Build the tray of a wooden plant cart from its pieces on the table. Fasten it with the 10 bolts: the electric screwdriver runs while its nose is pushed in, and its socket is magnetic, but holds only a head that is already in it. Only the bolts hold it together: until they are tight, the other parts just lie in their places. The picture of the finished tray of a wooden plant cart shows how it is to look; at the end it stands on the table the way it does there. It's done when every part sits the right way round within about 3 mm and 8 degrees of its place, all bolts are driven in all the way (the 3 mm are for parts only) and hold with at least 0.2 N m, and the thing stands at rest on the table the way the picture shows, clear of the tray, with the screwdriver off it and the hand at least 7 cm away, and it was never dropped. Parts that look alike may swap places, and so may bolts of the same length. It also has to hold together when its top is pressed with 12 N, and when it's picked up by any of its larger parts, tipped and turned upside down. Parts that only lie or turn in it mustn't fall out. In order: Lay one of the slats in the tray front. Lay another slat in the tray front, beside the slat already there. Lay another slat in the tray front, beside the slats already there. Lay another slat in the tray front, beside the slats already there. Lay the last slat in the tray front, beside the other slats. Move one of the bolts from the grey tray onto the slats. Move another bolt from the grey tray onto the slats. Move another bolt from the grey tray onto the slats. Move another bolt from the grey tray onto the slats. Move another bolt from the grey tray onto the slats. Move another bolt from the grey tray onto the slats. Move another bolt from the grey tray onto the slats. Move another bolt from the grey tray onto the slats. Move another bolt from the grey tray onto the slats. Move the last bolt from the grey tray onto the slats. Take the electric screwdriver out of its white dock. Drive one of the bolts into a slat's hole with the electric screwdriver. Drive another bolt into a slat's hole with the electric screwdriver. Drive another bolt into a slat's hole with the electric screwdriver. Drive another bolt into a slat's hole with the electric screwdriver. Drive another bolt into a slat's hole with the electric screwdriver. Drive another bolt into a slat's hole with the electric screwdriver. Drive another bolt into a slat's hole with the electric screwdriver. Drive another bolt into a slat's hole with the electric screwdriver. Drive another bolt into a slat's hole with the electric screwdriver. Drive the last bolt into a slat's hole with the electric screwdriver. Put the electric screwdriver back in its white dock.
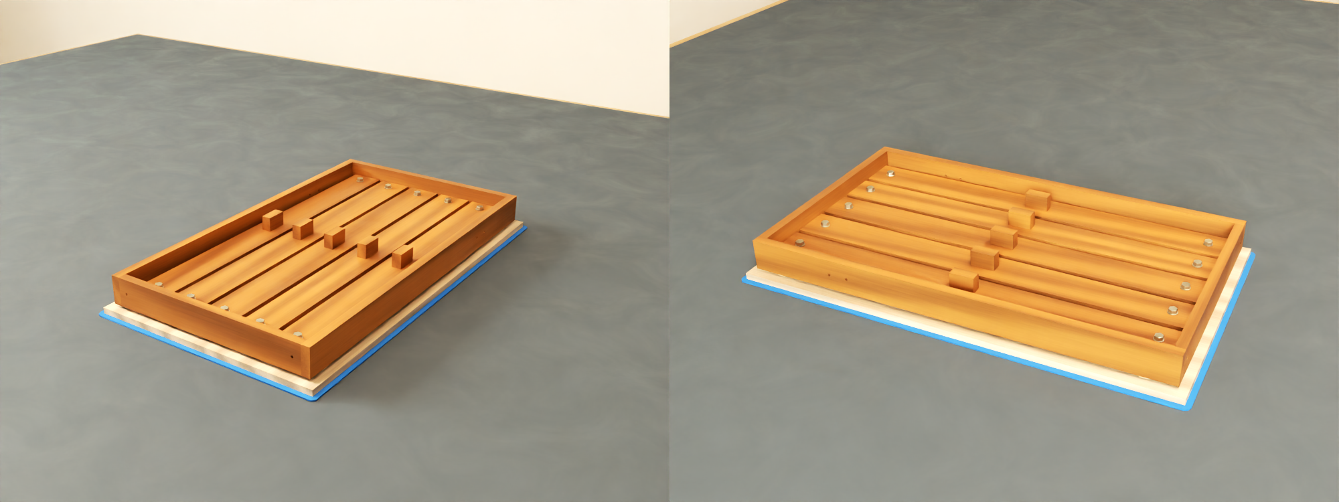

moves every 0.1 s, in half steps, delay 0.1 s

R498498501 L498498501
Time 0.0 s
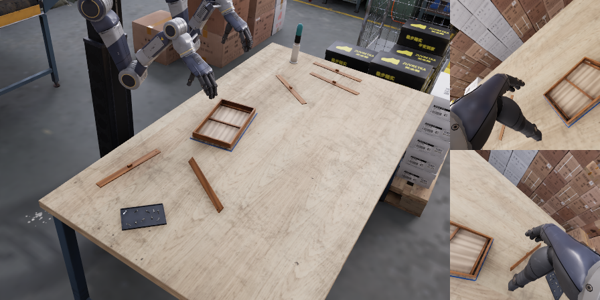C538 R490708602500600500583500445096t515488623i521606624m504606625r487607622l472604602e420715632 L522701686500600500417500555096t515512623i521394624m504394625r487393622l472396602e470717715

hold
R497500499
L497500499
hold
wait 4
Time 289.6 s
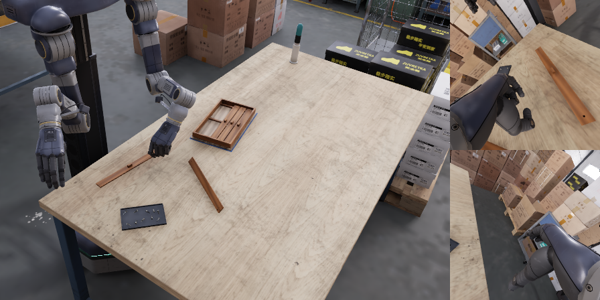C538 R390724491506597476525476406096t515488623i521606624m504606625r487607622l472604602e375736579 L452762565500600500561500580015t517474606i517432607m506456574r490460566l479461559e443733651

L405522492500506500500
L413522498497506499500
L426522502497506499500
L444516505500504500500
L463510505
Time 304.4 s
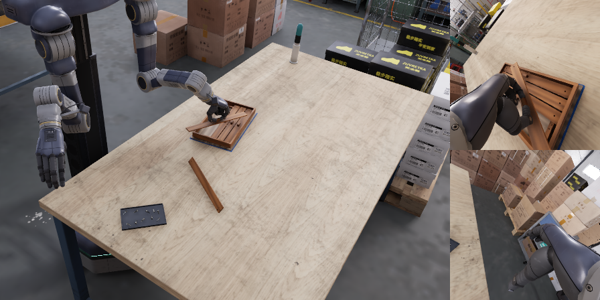C538 R390723491506597476525476406096t515488623i521606624m504606625r487607622l472604602e375736579 L508761627496600498419496442005t517467606i518438607m507456566r490459559l479460553e433736662

L506508546500466500500
L504508547501466502500
L504508547501466502500
L501508547500466500500
L500508545500468500500
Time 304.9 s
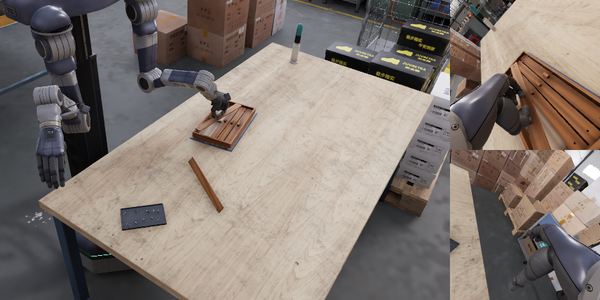C538 R390723491506597476525476406096t515488623i521606624m504606625r487607622l472604602e375736579 L510764640496600497442495419005t517467606i518438607m507456566r490459559l479460553e434736661

L499508543500470500500
L499504532500478500500
L498504523500486500500
L499502513500492500500
hold
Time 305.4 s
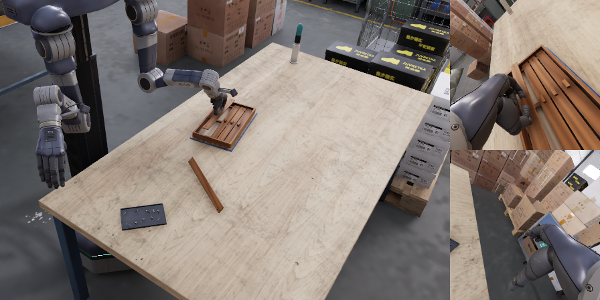C538 R390723491506597476525476406096t515488623i521606624m504606625r487607622l472604602e375736579 L510766648497600496461495408005t517467606i518438607m507456566r490459559l479460553e434736661

hold
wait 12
Lt501497499
hold
hold
hold
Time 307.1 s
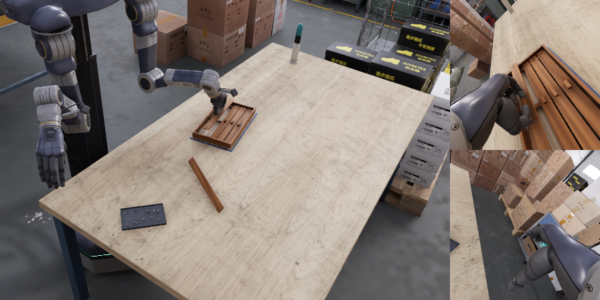C538 R390723491506597476525476406096t515488623i521606624m504606625r487607622l472604602e375736579 L510766648497600496461495408005t517467606i518438607m507456566r490459559l479460553e434736661

hold
hold
hold
hold
hold
hold
hold
hold
hold
hold
hold
hold
hold
hold
Lt500498499
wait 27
L498500501
L497506499
L496514498499502498500
L496518498
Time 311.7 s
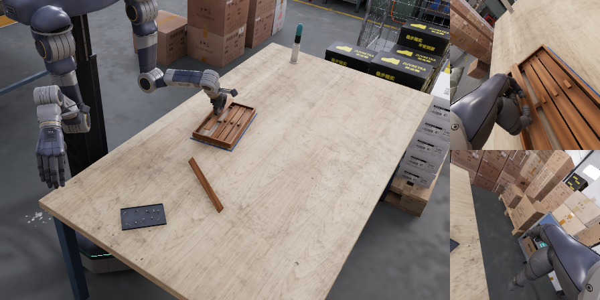C538 R390723491506597476525476406096t515488623i521606624m504606625r487607622l472604602e375736579 L509766648497600496461495408005t518467606i518438607m507456566r490459559l479460553e434736661

L497518499
L499516503
L500512504
L500510504
L499510503
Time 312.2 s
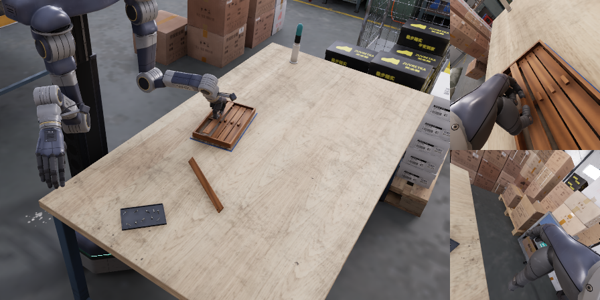C538 R390723491506597476525476406096t515488623i521606624m504606625r487607622l472604602e375736579 L509771648497600496460495408005t518467606i518438607m507456566r490459559l479460553e433736662

L499510503502500499500
L499508503503500498500
L500508500505500497500i501503499
L499506498505500497500
L499506498503500498500
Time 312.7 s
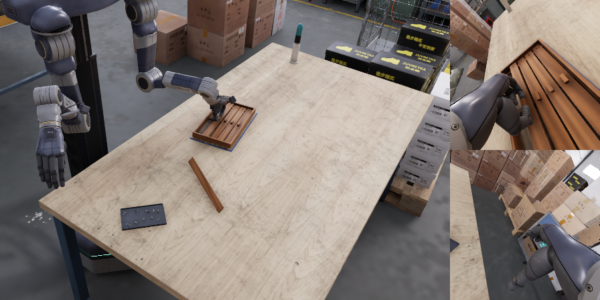C538 R390724491506597476525476406096t515488623i521606624m504606625r487607622l472604602e375736579 L510774648499600498460498408006t517468607i518439607m507456566r490459559l479460553e432736662

L498504501503500498500t499497499
L500502500
hold
L502500499t500497499
L503500501
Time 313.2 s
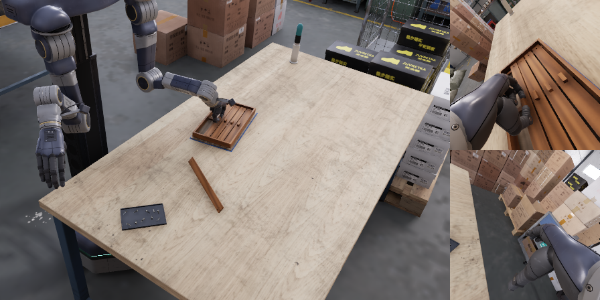C538 R390723491506597476525476406096t515488623i521606624m504606625r487607622l472604602e375736579 L510775648500600501460501408006t517468606i519438607m507456566r490459559l479460553e432736662

hold
Lt501497499i500502499
L498500501
L497500502
hold
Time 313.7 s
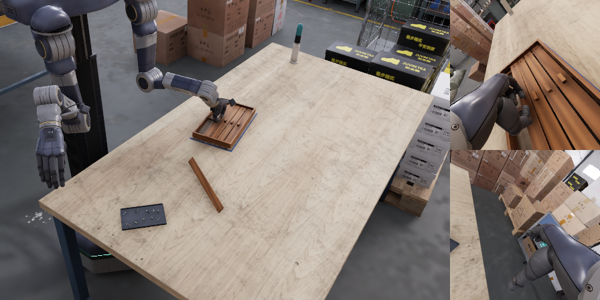C538 R390723491506597476525476406096t515488623i521606624m504606625r487607622l472604602e375736579 L510775648500600501460501408005t517467606i518439607m507456566r490459559l479460553e432736662

L495500503
L495502503
L495502503
L497500502
hold
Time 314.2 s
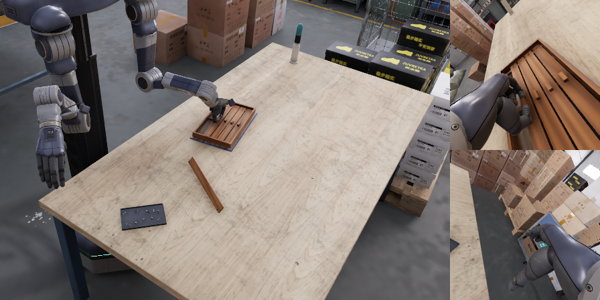C538 R390723491506597476525476406096t515488623i521606624m504606625r487607622l472604602e375736579 L509775648500600501460501408005t518467606i518438607m507456566r490459559l479460553e432736663

L500500500
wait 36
L500498500t500499500i500501500
Lt500501500i500499500
Lt500503500i500498500
L499498503t500504500i500496500
Lt500505501i499496500m500500503r500501503l500501502
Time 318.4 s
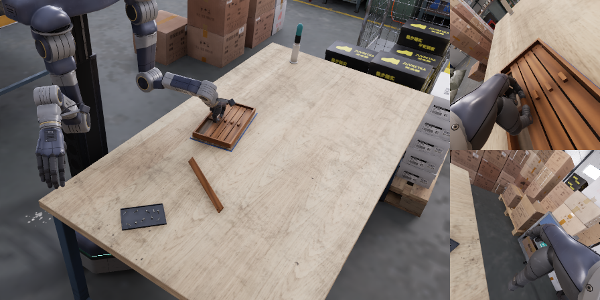C538 R390723491506597476525476406096t515488623i521606624m504606625r487607622l472604602e375736579 L510775648500600501460501408006t518468606i518438607m507456566r490459559l479460553e432736662

Lt500504500i499497500m500500505r500501504l500501504
Lm500500506r500501505l500501505
Li500499500m500500505r500500504
Ll500500502
Ll500500501
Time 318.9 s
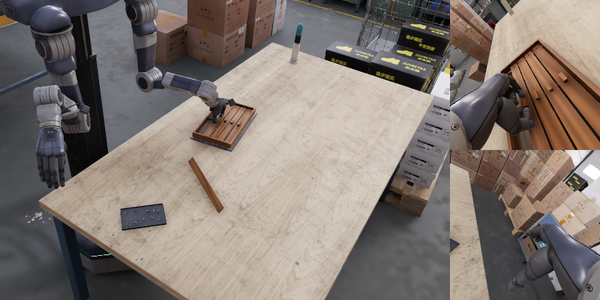C538 R390723491506597476525476406096t515488623i521606624m504606625r487607622l472604602e375736579 L510775648500600501460501408013t518473606i517434607m507457572r490460564l479461558e432736663

hold
Lm500500501
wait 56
L498496501
L498490501
L500480500
L500468500
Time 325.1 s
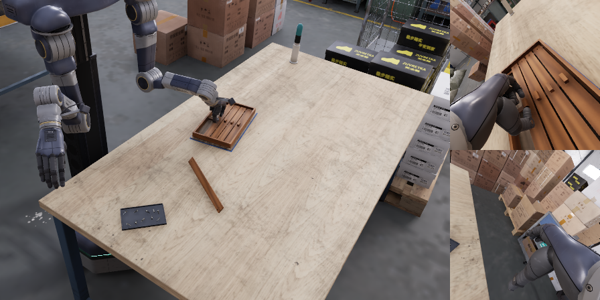C538 R390723491506597476525476406096t515488623i521606624m504606625r487607622l472604602e375736579 L510773648500600501460501408013t518473606i517433607m507457574r490460566l479461559e432736663

L498460501
L498454501
L498456501
L498466501
L498478501
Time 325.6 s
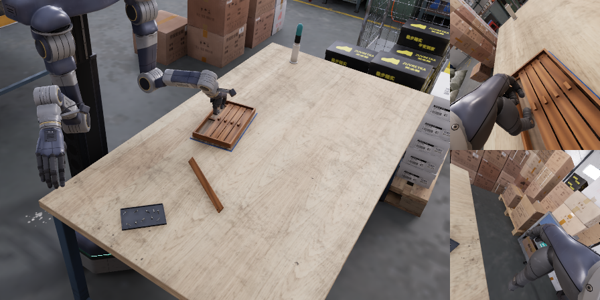C538 R390723491506597476525476406096t515488623i521606624m504606625r487607622l472604602e375736579 L510762648500600500460501408013t518473606i517433607m507457574r490460566l479461559e434736661

L498490501
hold
hold
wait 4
B503503500
B510511500
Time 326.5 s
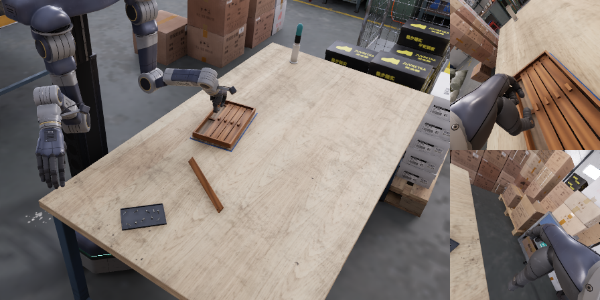C538 R390723491506597476525476406096t515488623i521606624m504606625r487607622l472604602e375736579 L510761648500600501460501408013t518473606i517433607m507457574r490460566l479461559e435736660

B519522500
L508504505 B528531500
B535538500
B539543500
B539545500
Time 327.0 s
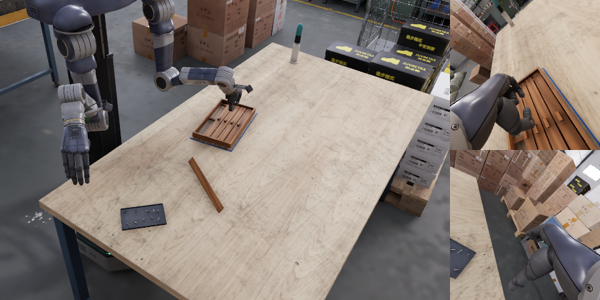C538 R410723497506597476525475406096t515488623i521606624m504606625r487607622l472604602e392736584 L530761653500600501460501408013t518473606i517433607m507457574r490460566l479461559e452736664

B538543500
B534538500
B528531500
B520522500
B511512500
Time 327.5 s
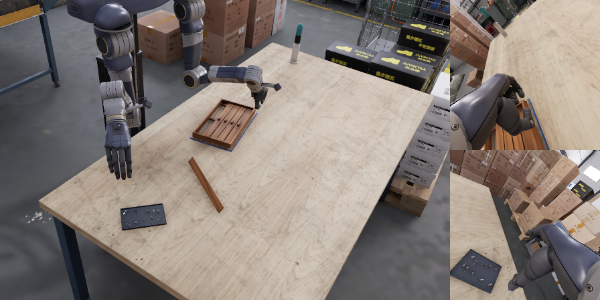C538 R437723504506597476525475406096t515488623i521606624m504606625r487607622l472604602e420736591 L557761661500600500460500408013t518473606i517433607m507457574r490460566l479461559e480736672

hold
hold
hold
hold
hold
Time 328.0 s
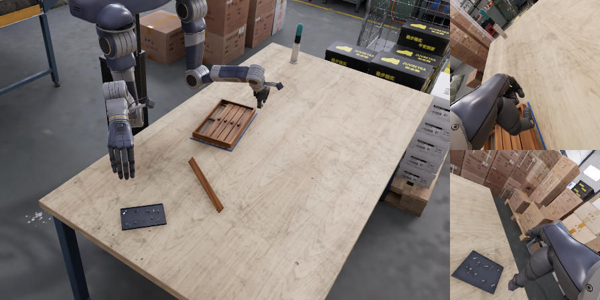C538 R438724504506597476525476406096t515488623i521606624m504606625r487607622l472604602e424736592 L558760661500600501460501408013t518473606i517433607m507457574r490460566l479461559e484736673

hold
hold
hold
hold
hold
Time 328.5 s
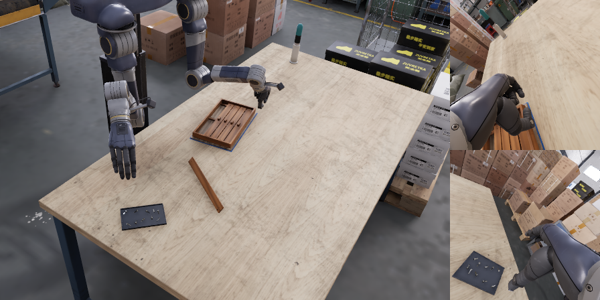C538 R439723504506597476525476406096t515488623i521606624m504606625r487607622l472604602e424736592 L558761661500600501460501408013t518473606i517433607m507457574r490460566l479461559e484736673

hold
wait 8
Ri499500500m500490500r500497501
Ri497500500m500466493r500476499l501488505
Ri495500500m501445471r501442481l505457504
Ri495500500m502450457r502439455l507437481
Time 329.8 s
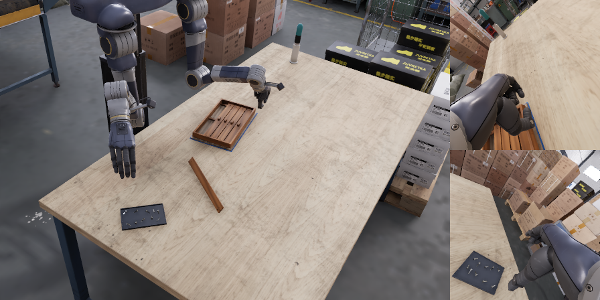C538 R439723504506597476525476406091t515488623i519606624m504583622r487592622l473597606e424736592 L558761661500600501460501408013t518473606i517433607m507457574r490460566l479461559e484736673

Rm502472461r502461450l505449456
Rm501492479l503476457
Rm501497492r501499488
Rm500500494l500501491
Rm500500496r501500498
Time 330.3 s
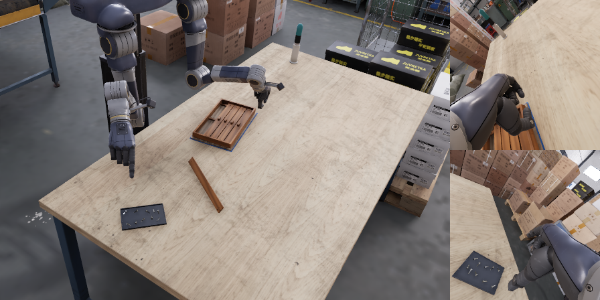C538 R439723504506597476525476406071t515488623i515605624m506543578r490540570l479538563e424736592 L558761661500600501460501408013t518473606i517433607m507457574r490460566l479461559e484736673

Rr500500498l500501497
Rr500501496
hold
Rr500500498
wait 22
R501498502500498500500t500505502i500490502 L501496502
R508496502500494500500t500512502i500483502 L512486504500504500500
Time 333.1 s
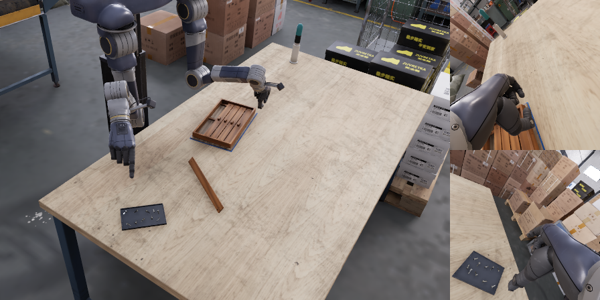C538 R439723504506597476525476406072t515488623i515605624m506544575r490540566l478539559e424736592 L559761661500600501460501408013t518473606i517433607m507457574r490460566l479461559e484736673

R520496502501486502500t500511501i500484501 L525472506502508499500
R532494501503478501500t500512500i500489500 L540456508503512498500
R541494505504472500500t500509500i500489500 L551444510503516498500
R549494507504468502500t500511500i500488500 L561434514503520498500
R554494511504464502500t500512500i500489500 L565428516505524497500
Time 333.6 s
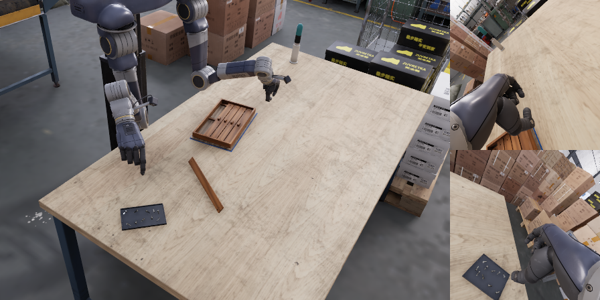C538 R447722505509598480542478412043t515505625i515583626m506544575r490540566l478539559e429736588 L569750663501600503451503413013t518473606i517433607m507457574r490460566l479461559e490734669

R557494516504462502500t500510500i500488500 L564426523506528494500
R555496520504462502500t500510500i500488500 L560428531506532494500
R554498522504462502500t500509500i500489500 L551434539506534494500
R554502525505462504500t500510500i500494500 L539440546506536491500
R551506529505462504500t500511500i500497500 L520452551506538491500
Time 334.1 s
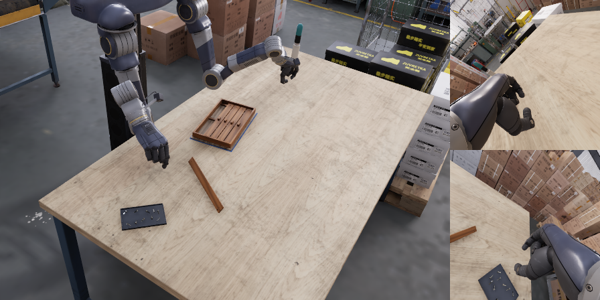C538 R463722510512599488571483432019t515520625i515565626m506544575r490540566l478539559e435734581 L585731671507600507428510431013t518473606i517433607m507457574r490460566l479461559e502730666

R549508533504464502500t500504499i501494498m500500499 L502466556505538492500
R550512534502464503500t501515495i503482494m500500497r500500498l501501498 L484478560505538492500
R550516537502462503500t502525491i504474489r500500497 L466484562504538491500
R547522541502462503500t502522492m500500497r500500497l501500497 L445490563504536491500
R544528543503462505500t501512496i501491496m500500497r500500497l500500498 L431496560504536491500
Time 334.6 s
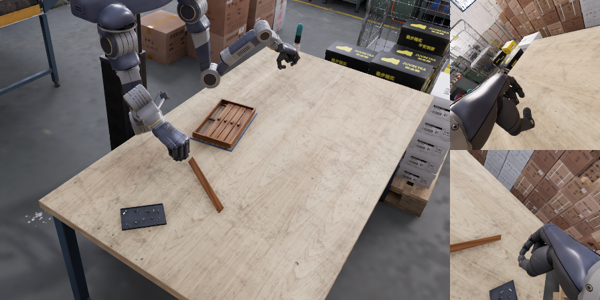C538 R478726519511599495591488461000t516538621i520548621m506544572r490540564l479540558e437733580 L583723687517598507410518461013t518473606i517433607m507457574r490460566l479461559e498733673

R542534544503462505500t499492504i495515505m500500503r500500502l500500502 L429500552503530493500
R541536545500464504500r500500502l500500502 L434502542501524494500
R537542547500464504500l500499502 L450502529500518496500
R535548551500462504500i498505501r500500501l500500501 L467502519501512497500
R530554552500462504500l500500501 L485502510
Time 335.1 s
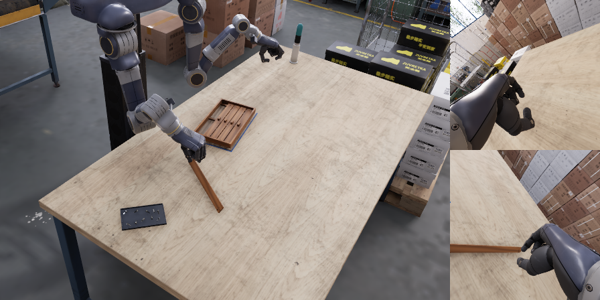C538 R489736532506600499600494495006t515532625i516562625m506544574r490540565l479539559e435734583 L567723698524597504404525484013t518473606i517433607m507457574r490460566l479461559e480736679

R527560554500462504500
R524566553499464503500 L498500501
R520568554499466503500
R512564549498468504500
R508558542498474504500
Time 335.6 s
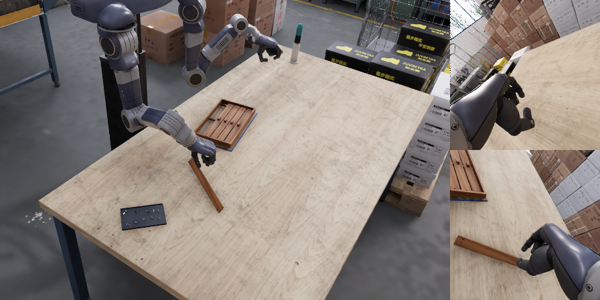C538 R496754546502600500595498530007t515531625i516562625m506544575r490540566l479539559e430736588 L566724699524597504404525485013t518473606i517433607m507457574r490460566l479461559e478737679

R505544530499480503500
R503528519500488500500
R501514509500494500500
hold
hold
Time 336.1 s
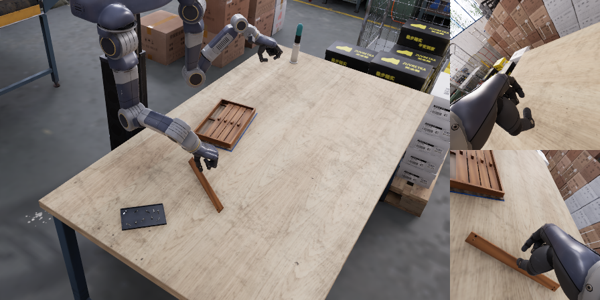C538 R497763552500600500590500543007t515531625i516562625m506544575r490540566l479539559e426736590 L566724699524597504404525485013t518473606i517433607m507457574r490460566l479461559e479737679

hold
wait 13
R497504499
R496518498500502500500
R495530496
R497532495
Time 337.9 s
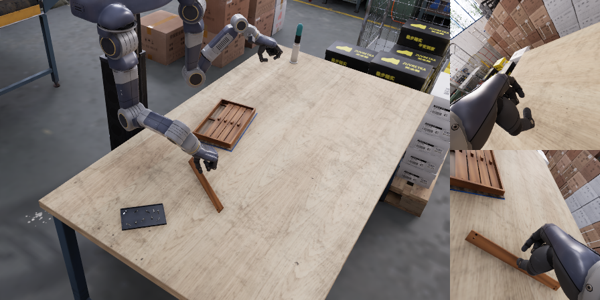C538 R497766552499600500591501542007t515531625i516562625m506544575r490540566l479539559e426736591 L566724699524597504404525485013t518473606i517433607m507457574r490460566l479461559e479737679

R498528497
R496526498
R494522499
R491512496
R488502496
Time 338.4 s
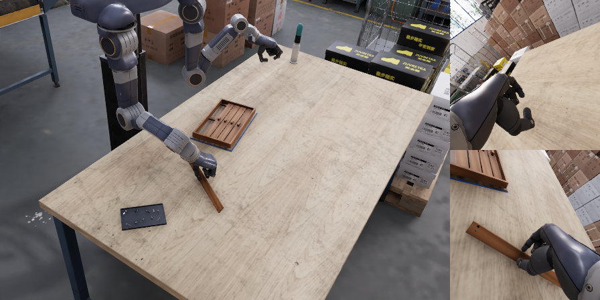C538 R496773551499600500591501542007t515531625i516562625m506544575r490540566l479539559e424736592 L566724699524597504404525485013t518473606i517433607m507457574r490460566l479461559e479737679

R485498495
R484498494
R484498494
R485498495
R487498494
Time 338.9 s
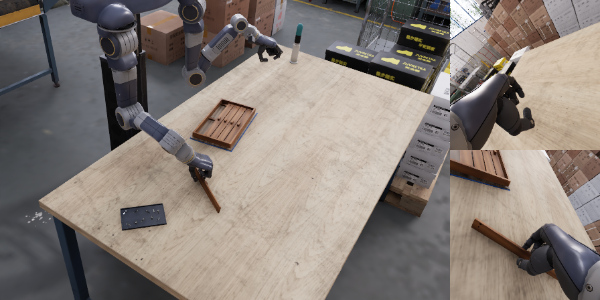C538 R493773549500600500591500542007t515531625i516562626m506544575r490540566l479539559e423736592 L566724699524597504404525485013t518473606i517433607m507457574r490460566l479461559e479737679

R487500494t500501500i500499500
R488500496
R490502499t501500500i500501500
Rt500499500
R498504501t500496500i499504500
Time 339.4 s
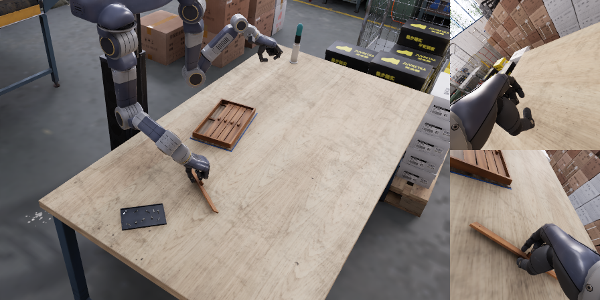C538 R490773548500600500591500542006t515531625i516562625m506544575r490540566l479539559e423737593 L566724699524597504404525485013t518473606i517433607m507457574r490460566l479461559e479737679

R503506501
R504506502t500496500i499504500
R504506502t500496500i500504500
R501506502i500504500
R497504499t500494500i500507500
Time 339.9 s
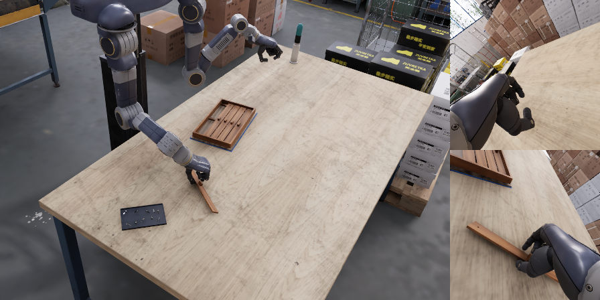C538 R491775548500600500591501542015t515526625i515567625m506544575r490540566l479539559e423737593 L566724699524597504404525485013t518473606i517433607m507457574r490460566l479461559e479737679

R493498497t500497500i500504500
R492488498t501494500i500507500
R494478499i500504500
R496476500
R498478501
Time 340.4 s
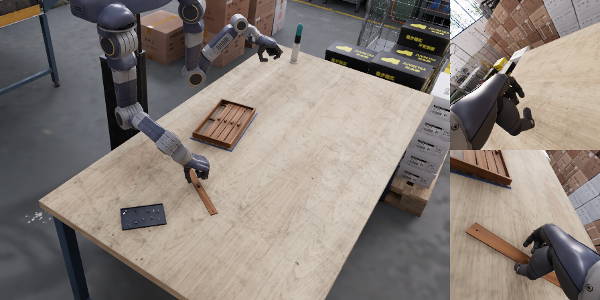C538 R490772548500600500591500542025t515519625i515575625m506544575r490540566l479539559e423737593 L566724699524597504404525485013t518473606i517433607m507457574r490460566l479461559e479737679

hold
R498496501
hold
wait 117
R498492501
R498484501
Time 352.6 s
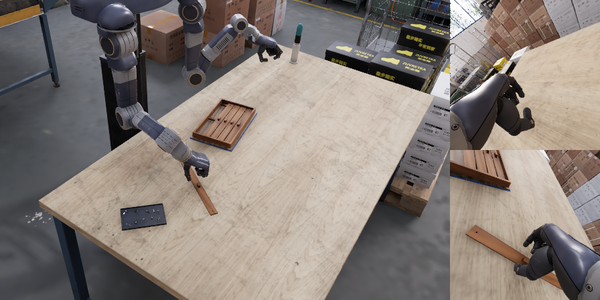C538 R490770548500600500591501542026t515518625i515575625m506544575r490540566l479539559e423736592 L566724699524597504404525485013t518473606i517433607m507457574r490460566l479461559e479737679

R500474500
R500466500
R500468500
R498476501
R498484501
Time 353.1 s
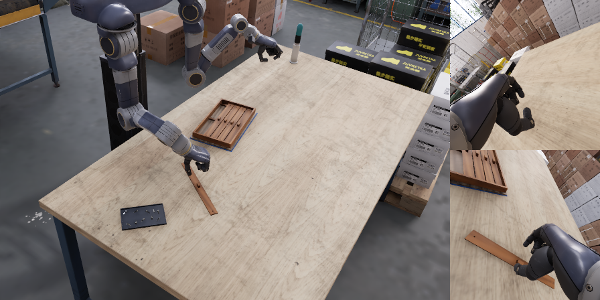C538 R490763548500600500591500542026t515518625i515575625m506544575r490540566l479539559e425736591 L566724699524597504404525485013t518473606i517433607m507457574r490460566l479461559e479737679

hold
hold
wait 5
Rt500498500i500503501
Rt499490501i499512501
Rt500479500i500521500
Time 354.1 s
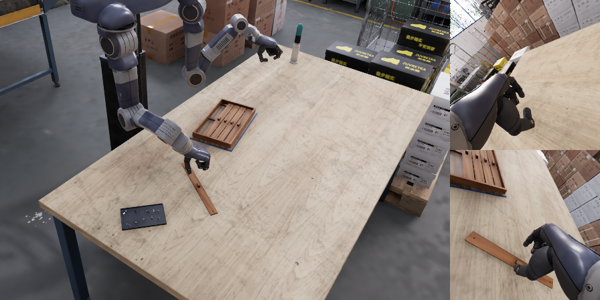C538 R490761548500600500591500542028t515517625i515577626m506544575r490540566l479539559e425736590 L566724699524597504404525485013t518473606i517433607m507457574r490460566l479461559e479737679

Rt500474499i500525498
Rt500479497i501519497
hold
hold
hold
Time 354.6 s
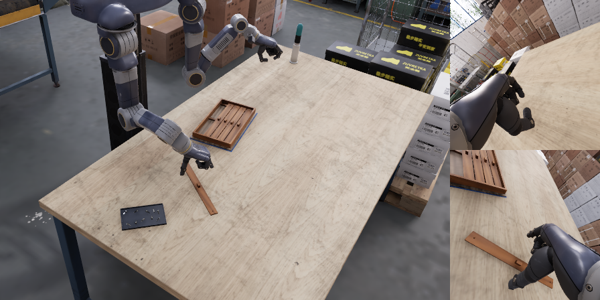C538 R490761548500600500591500542071t515489623i515606624m506544575r490540566l479539559e425736590 L566724699524597504404525485013t518473606i517433607m507457574r490460566l479461559e479737679

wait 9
R497500499499504498500t500514502i499492502
R497500499499510498500t500516500i499488502
R497500499502516499500t500516497i500489501
R499502498500522500500t500511491i500488495
R501504497500530500500t501512484i500489490
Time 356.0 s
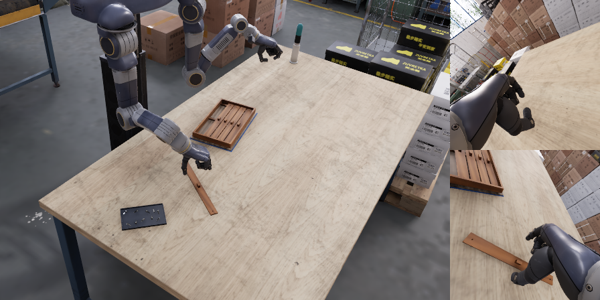C538 R490762548500600500594500535050t515504623i515595626m506544575r490540566l479539559e424736592 L566724699524597504404525485013t518473606i517433607m507457574r490460566l479461559e479737679

R501506497500534500500t501509486i501487483
R501504497500536500500t501511491i501489487
R501506497500536500500t501511496i502490492
R500506496499536498500i501490498
R501506494499536498500t500505498i500496498m500500499
